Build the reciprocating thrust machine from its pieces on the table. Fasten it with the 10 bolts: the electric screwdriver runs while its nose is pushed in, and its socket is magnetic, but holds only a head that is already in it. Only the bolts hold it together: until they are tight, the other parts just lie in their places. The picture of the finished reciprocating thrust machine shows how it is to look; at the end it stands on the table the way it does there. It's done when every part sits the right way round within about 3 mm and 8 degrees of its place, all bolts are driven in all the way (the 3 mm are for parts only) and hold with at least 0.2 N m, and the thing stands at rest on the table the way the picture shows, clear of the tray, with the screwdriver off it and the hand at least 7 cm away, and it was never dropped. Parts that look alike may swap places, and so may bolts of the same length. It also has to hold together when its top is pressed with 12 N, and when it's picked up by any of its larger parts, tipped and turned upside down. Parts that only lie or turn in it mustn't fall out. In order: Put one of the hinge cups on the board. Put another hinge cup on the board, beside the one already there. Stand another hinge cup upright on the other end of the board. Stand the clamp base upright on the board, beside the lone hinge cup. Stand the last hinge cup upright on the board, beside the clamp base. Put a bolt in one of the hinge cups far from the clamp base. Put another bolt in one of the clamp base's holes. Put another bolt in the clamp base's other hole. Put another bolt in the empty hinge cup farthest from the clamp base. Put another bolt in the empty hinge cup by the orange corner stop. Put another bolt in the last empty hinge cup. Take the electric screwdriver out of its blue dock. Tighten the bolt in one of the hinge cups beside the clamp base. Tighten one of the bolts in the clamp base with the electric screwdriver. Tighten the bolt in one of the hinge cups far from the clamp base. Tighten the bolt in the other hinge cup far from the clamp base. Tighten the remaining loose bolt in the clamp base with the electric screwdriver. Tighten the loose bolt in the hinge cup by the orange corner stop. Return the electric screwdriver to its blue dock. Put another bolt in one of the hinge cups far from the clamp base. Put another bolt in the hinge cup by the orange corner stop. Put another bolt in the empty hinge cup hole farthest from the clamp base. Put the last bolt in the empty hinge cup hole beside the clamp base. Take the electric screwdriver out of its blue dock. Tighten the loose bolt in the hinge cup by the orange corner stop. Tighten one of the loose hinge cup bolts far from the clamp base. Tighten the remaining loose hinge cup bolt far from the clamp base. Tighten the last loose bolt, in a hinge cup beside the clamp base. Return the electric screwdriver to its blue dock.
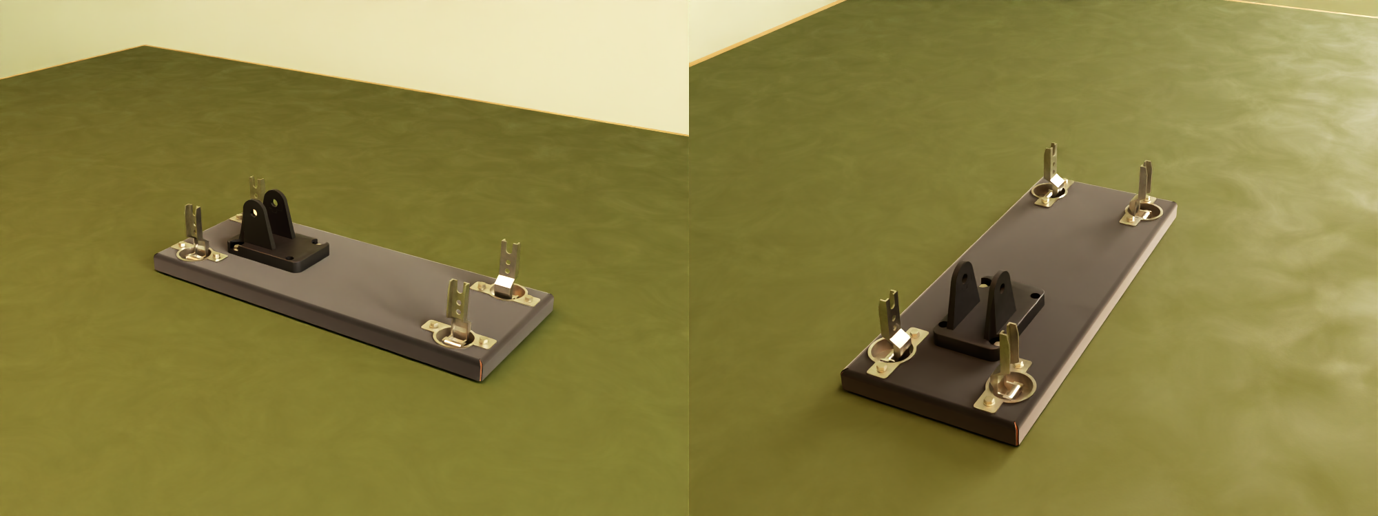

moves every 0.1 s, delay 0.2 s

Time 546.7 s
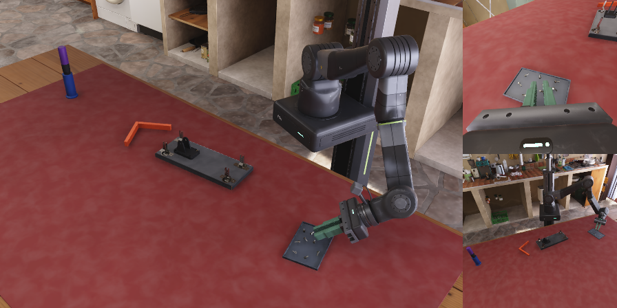C536 R558735482415553505506500600013e603632535

hold
hold
R500499501
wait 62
R499499501
R496500501
R493502501
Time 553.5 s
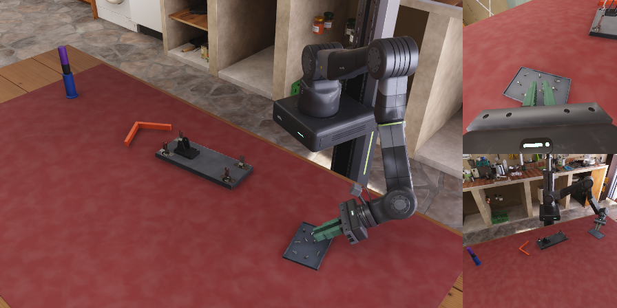C536 R558736482416553505506500600013e603633535

R489503501
R485504502500501500500
R484505502
R486505501
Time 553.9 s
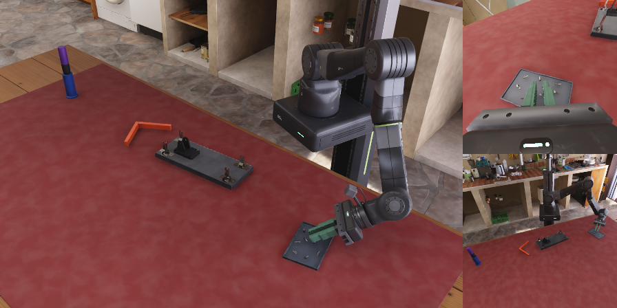C536 R554737482416553505506500600013e601633534

R490504501
R492504501
R493504501
R495504501
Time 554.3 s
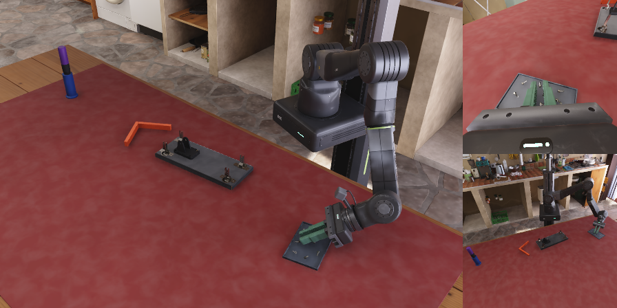C536 R548740483416553506507500600013e597635532

R496503501
R497502501
hold
hold
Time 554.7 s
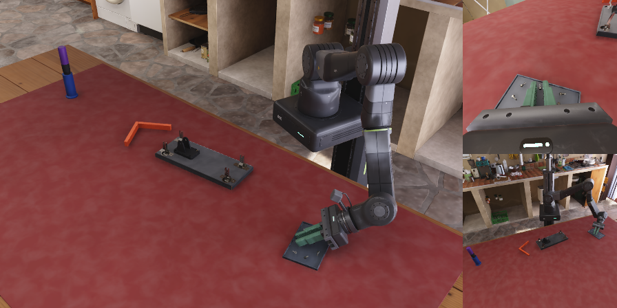C536 R546741483416553506507500600013e596636532

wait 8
R501501501
hold
hold
hold
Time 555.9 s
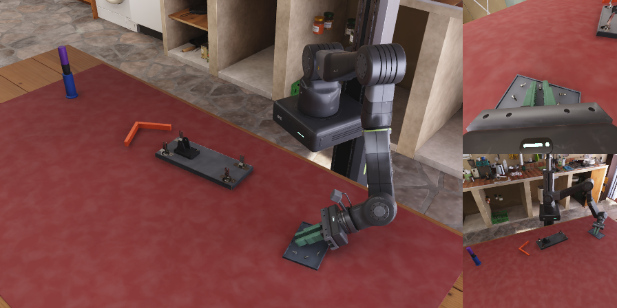C536 R547741483415553506507500600013e596636532

hold
hold
hold
hold
R500501501500500499488
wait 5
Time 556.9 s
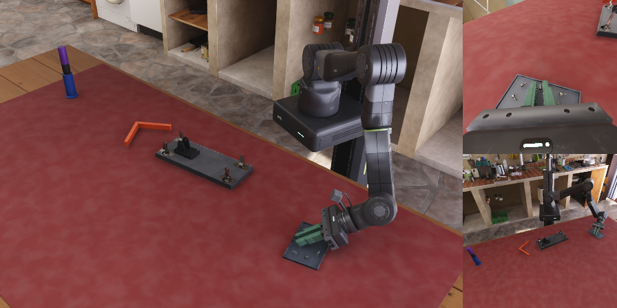C536 R547741482416553506507500600006e596636532

hold
R500499502
R501497502
R505492501
R509488500
R509488500
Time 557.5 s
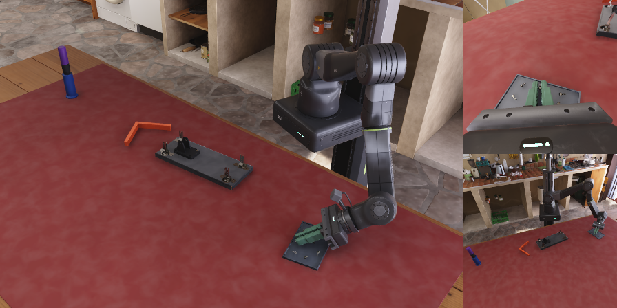C536 R547741483416554506507500600006e596635532

R507491501
R504495501
R501497501
hold
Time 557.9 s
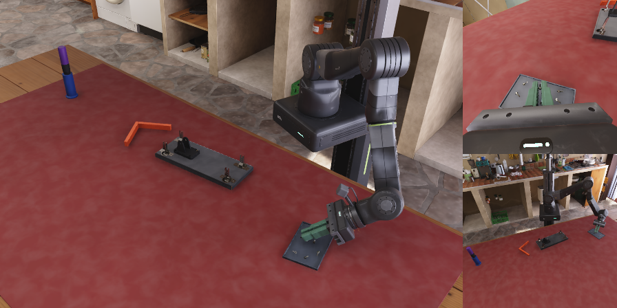C536 R551736483416554506507500600006e598632534

hold
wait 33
R500497501
R500493501
R499487501499501500500
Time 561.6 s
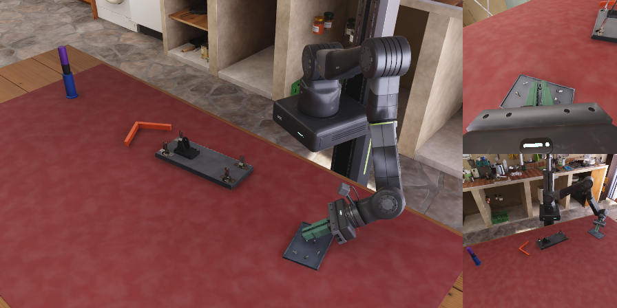C536 R551736482416554506507500600006e598632534

R498482502498502500500
R496481505495504499500
R493481508491507498500
R489486512486510497500
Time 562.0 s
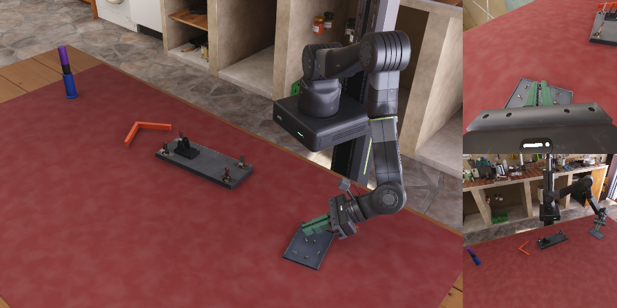C536 R550731483416554506508501600006e598628536

R485492515482513496500
R482495517480516496500
R481497519479518496500
R481499520479519496500
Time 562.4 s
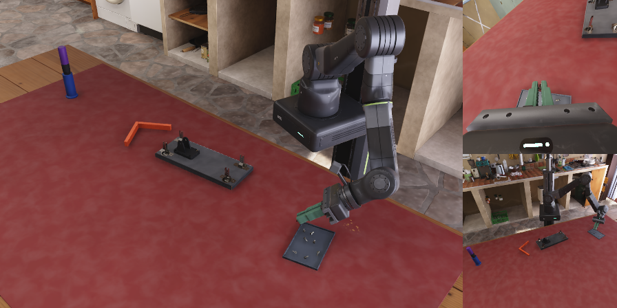C536 R546725487419559507523521595006e593620540

R481499520479520495500
R481499519480520495500
R482498519480521496500
R482498519480521497500
